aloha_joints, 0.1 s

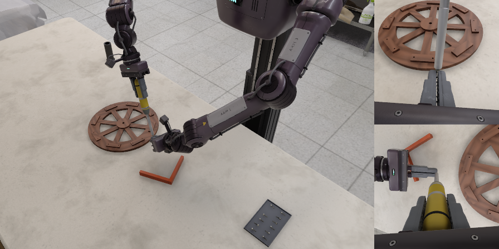R joints 79 68 -104 111 -47 2 124, 436 -205 1000, 12 41 -90, 12 -91 -40, 30. L joints 49 9 -101 49 -19 29 29, 460 -119 838, -5 -82 -57, -99 12 -10, 2. Torso joints 896. Base. Camera 950 569 1739, -50 -51 -70, -71 70 -1
[0.862, 0.163, -1.755, 0.848, -0.336, 0.498, 0.507, 0.01, 1.377, 1.181, -1.821, 1.932, -0.819, 0.029, 2.156, 0.27, 0.896, 0.000, 0.000, 0.000]

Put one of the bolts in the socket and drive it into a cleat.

[0.862, 0.164, -1.755, 0.849, -0.336, 0.498, 0.507, 0.00, 1.390, 1.177, -1.838, 1.934, -0.811, 0.027, 1.871, 0.00, 0.896, 0.000, 0.000, 0.000]
